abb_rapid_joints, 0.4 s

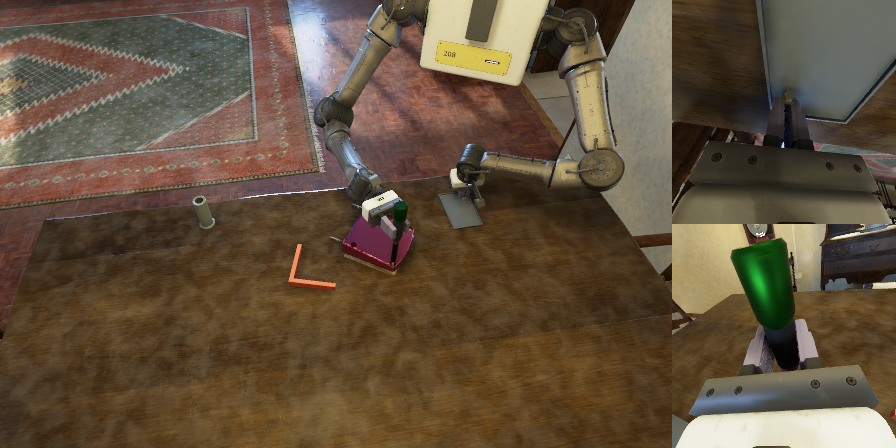R joints 34 25 -46 88 -77 12 -62, 625 -43 201, 64 77 0, 77 -64 0, 29. L joints 56 30 -106 119 61 -78 -61, 257 83 21, -22 1 -97, 39 -92 -10, 6. Torso joints 615. Base. Camera 1345 86 1095, -59 -24 -77, -37 93 -1
T_ROB_R: MoveAbsJ [33.6,24.8,-46.4,87.5,-76.8,12.1,-62.1], vmax, fine, tool0;
T_ROB_R: g_MoveTo 29.0;
T_ROB_L: MoveAbsJ [56.1,29.9,-106.1,118.8,60.6,-77.6,-61.2], vmax, fine, tool0;
T_ROB_L: g_MoveTo 5.6;
Set_torso [614.6];
Set_base [0.0,0.0,0.0];

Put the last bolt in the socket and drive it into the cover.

T_ROB_R: MoveAbsJ [33.2,24.3,-45.4,87.4,-76.2,12.8,-63.3], vmax, fine, tool0;
T_ROB_R: g_MoveTo 17.7;
T_ROB_L: MoveAbsJ [56.3,29.7,-106.1,118.8,60.3,-77.9,-60.8], vmax, fine, tool0;
T_ROB_L: g_MoveTo 6.6;
